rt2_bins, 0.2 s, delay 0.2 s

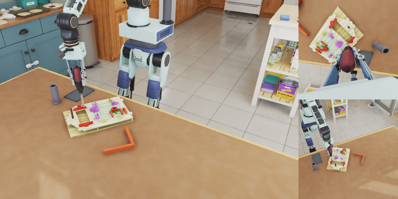R 611 57 182, -2 1 -100, 44 -90 -2, 34. Base. Camera 1338 923 773, -71 -46 -54, -54 84 0

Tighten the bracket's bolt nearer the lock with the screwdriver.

0 128 128 128 128 128 128 255 128 128 128
